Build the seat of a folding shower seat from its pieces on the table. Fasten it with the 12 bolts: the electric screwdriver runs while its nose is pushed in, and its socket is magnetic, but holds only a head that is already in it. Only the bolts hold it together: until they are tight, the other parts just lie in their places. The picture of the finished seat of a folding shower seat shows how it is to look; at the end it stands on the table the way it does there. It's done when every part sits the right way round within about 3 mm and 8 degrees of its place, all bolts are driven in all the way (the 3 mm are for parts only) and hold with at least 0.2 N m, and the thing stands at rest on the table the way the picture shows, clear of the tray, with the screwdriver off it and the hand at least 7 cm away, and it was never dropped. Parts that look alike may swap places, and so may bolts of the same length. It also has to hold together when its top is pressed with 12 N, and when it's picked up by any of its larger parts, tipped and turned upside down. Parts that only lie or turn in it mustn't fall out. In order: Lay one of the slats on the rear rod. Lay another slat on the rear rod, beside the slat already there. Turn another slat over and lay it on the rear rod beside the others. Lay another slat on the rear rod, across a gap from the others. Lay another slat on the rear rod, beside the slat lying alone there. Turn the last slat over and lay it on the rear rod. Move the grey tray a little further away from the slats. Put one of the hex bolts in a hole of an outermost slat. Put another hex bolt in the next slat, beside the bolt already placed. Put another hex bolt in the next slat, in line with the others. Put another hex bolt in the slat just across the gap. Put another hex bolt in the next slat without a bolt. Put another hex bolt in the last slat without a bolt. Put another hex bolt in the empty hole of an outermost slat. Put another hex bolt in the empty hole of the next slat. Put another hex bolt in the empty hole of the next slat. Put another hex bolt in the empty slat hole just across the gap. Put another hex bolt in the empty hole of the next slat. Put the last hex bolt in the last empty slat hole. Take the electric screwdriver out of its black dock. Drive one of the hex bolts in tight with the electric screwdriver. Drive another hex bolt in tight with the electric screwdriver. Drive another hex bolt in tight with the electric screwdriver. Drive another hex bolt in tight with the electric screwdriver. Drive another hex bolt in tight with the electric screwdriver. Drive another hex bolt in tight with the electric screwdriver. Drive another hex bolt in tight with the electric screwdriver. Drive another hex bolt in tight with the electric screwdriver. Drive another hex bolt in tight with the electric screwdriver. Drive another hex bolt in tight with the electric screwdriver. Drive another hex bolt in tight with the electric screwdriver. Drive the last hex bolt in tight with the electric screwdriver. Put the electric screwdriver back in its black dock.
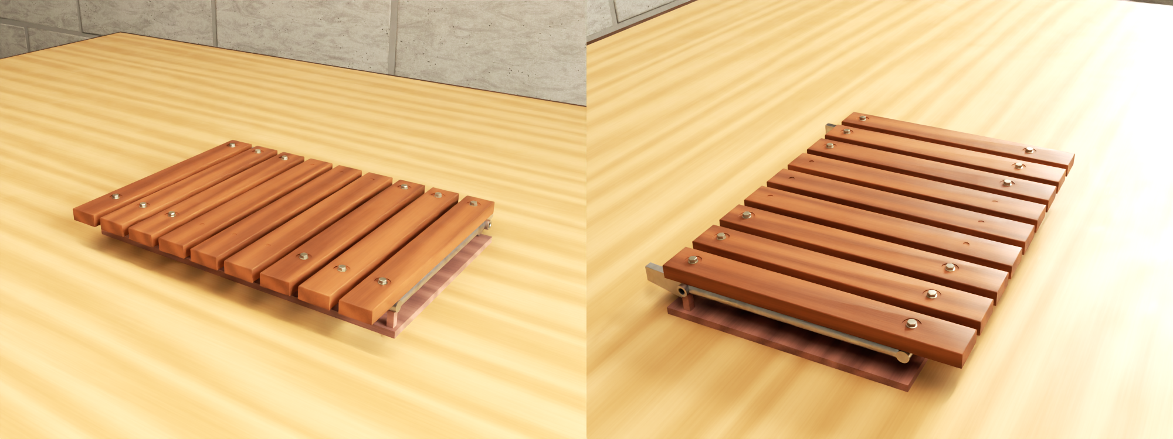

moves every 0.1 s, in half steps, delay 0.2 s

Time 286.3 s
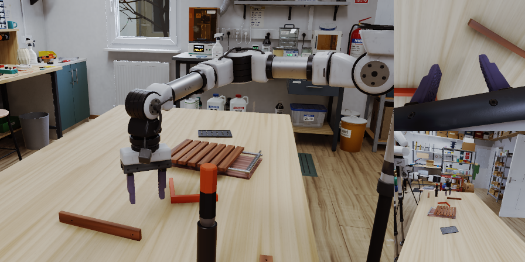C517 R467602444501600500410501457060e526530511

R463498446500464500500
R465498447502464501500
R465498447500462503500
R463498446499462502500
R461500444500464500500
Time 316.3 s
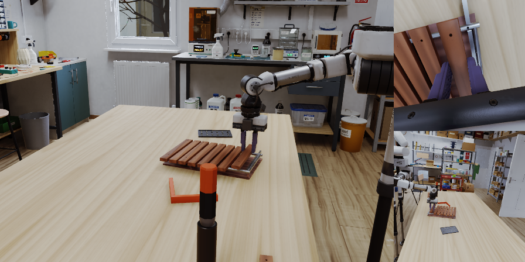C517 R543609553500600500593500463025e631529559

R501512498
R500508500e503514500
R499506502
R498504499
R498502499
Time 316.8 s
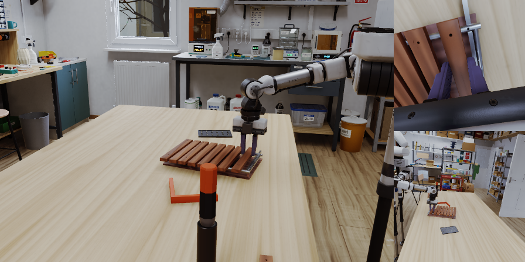C517 R543612553500600500593500463025e631532559

R501504498
R500504500
hold
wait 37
R500504500499502502515
R500504500499502502508
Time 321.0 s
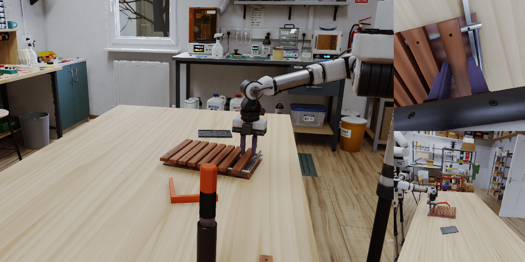C517 R543612553500600500593500463025e631532559

hold
hold
hold
hold
hold
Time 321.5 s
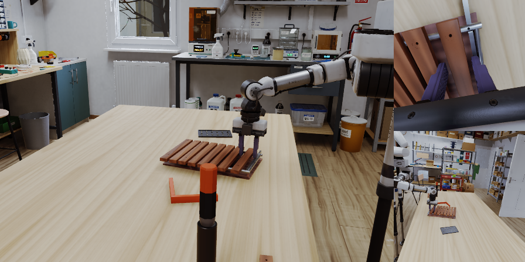C517 R543613553499600500593500462033e631533558

R501494498
R501488498
R500482500500498500500
R498478499500496500500
R500482497500488500500
R499488494500476500540
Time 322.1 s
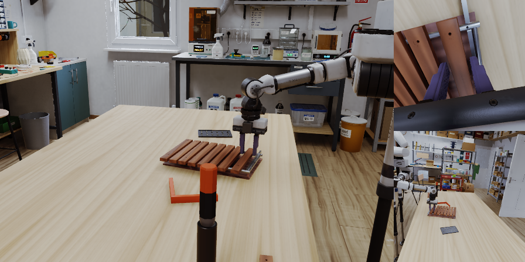C517 R543610552499600500593500463033e632531558

R501496491500468500540
R501498488500464500540
R503500490500464500540
R503500490500464500540
R501502491500464500500
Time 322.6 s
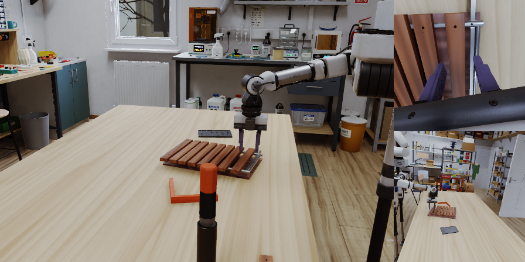C517 R543607550499600500599501488057e632529558

R501500491500462500500
R503500490500462500500
R503500490500462500500
R503500490500464500500
R503500490500464500500
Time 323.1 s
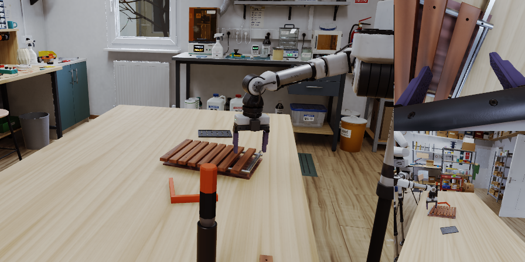C517 R544607547499600500597501523090e632527558

R504500491500464500500
R501500491500462500500e500500500
R501500491500462500500
R500500490500464500500
R503500490500464500500
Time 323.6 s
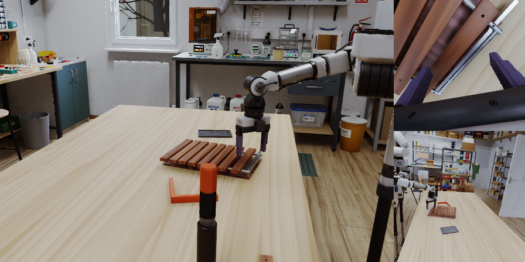C517 R544607545499600500583501555090e632526558

R504500488498462499500
R504500488500462500500
R503500490500464500500
R501502491500464500500
R501502491500466500500
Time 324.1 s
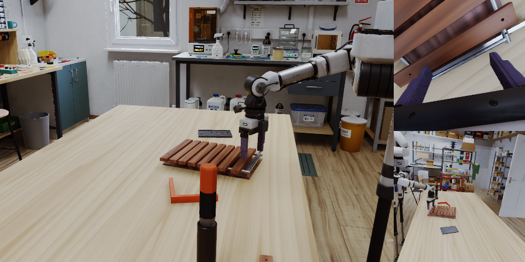C517 R545607542500600499557501582090e631524558

R501504491500474500500
R500508493500482500500
R501514496500490500500
R501520498
R502516501
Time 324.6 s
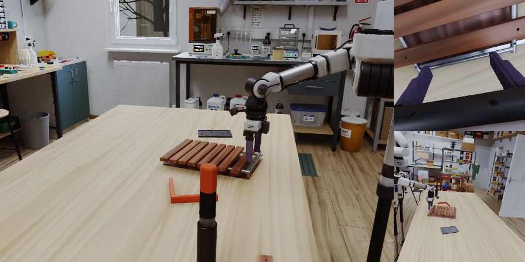C517 R545609540500600499538501593090e631524559

R499510502
hold
R500502500
hold
hold
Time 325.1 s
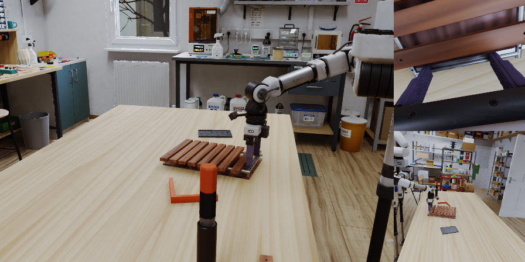C517 R546612540500600499537501593090e630526559

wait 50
R496500502
R495500504
R495500504
R492500504
R492500504
R492500504
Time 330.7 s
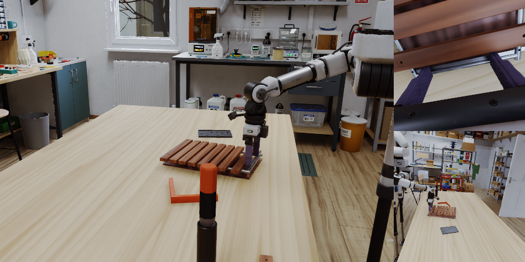C517 R544612541500600499537501593090e629526559

R492500504
R493502502
R494502501
R494500501
R497498500
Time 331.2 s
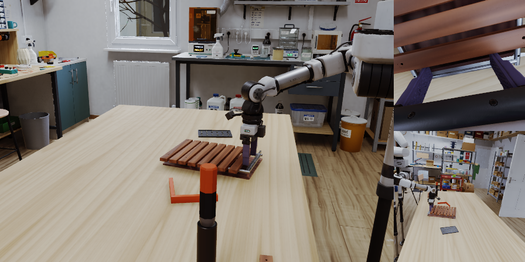C517 R543612541500600499537501593090e627526560

hold
hold
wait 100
R500498500
R503496500e503504500
R504490498
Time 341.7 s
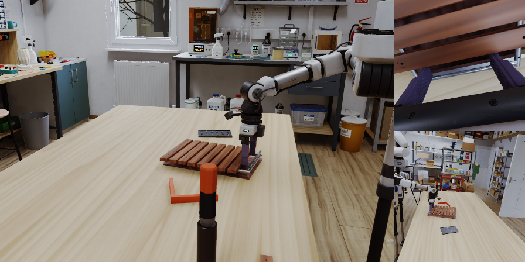C517 R542612541500600499537501593090e627526560

R504478498
R505462496
R506440492500498500500
R506424482500494500470
R501416468500490500500
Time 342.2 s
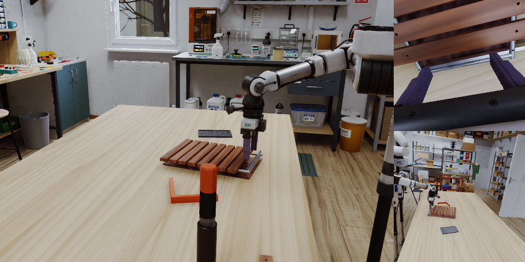C517 R544601540500600500536501593090e629522559

R495412459500488497500
R490406456500486497500e484456495
R489404455498486499500
R490404453498486499500
R490402456498486499500
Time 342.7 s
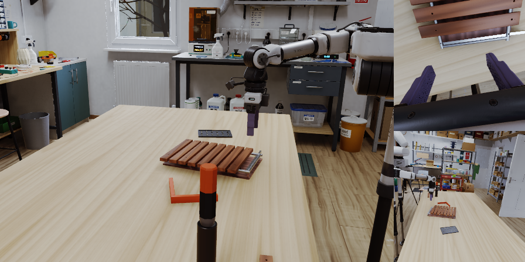C517 R542576529500600500525500597060e628509557

R492402457498486499500
R493406455500484500500
R495416446500482500500
R494434434498480499500
R493456418498476499500e447480498
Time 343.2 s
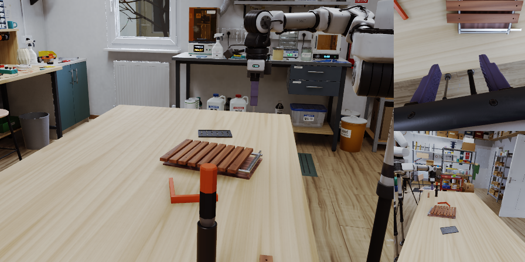C517 R540553517500600500512500599060e622497555

R494476406500472497500e424508509
R494490396500468497500e407512509
R494494394498468499500
R497494389498468499500e395492488
R495494388498468499500e377504482
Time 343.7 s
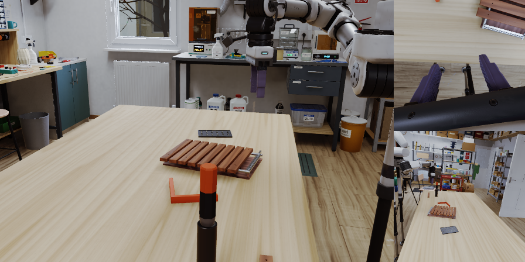C517 R538546489502600501482500598060e602494555

R493496388498468499500
R489494390500468500500e374496455
R486492393500468500500e370510444
R485494395498468499500
R488496395500468497500e395488423
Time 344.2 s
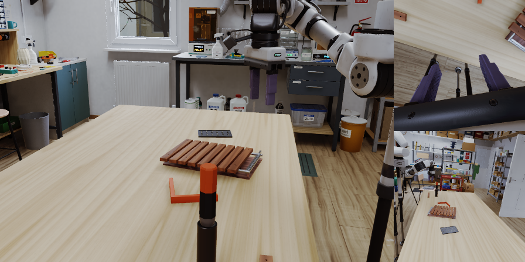C517 R536544459503600501453500589060e568494545

R491496394500466500500e389510414
R492492395500466500500e397516410
R492492395498468499500
R494494396500468500500
R495496395500468500500
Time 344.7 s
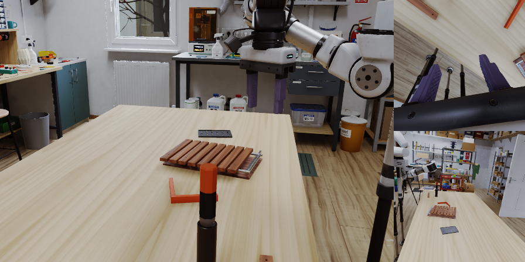C517 R533543431503600503429501570060e541494521

R491496397500468500500
R492496400500468500500
R495498402500470500500
R496514408500472500500
R493540421499476502500
